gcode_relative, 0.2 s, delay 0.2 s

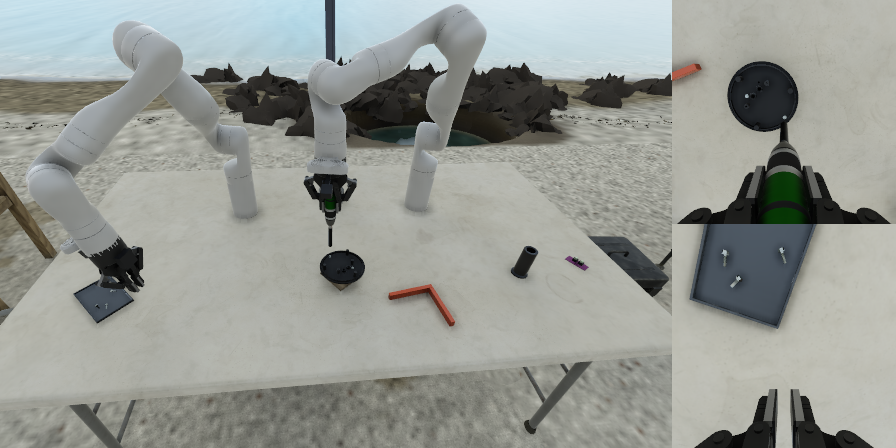R 479 -547 93, -5 13 -99, -91 39 10, 10. L 383 -37 248, -5 2 -100, -18 -98 -1, 30. Camera 1085 -98 741, -78 9 -62, 9 100 2

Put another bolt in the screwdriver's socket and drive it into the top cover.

T1 G91 G1 X3.4 Y-28.8 Z-4.0 A-2.2 B-0.5 C-13.4 S10.5
T2 G91 G1 X0.0 Y0.0 Z0.0 A0.0 B0.0 C0.0 S0.1
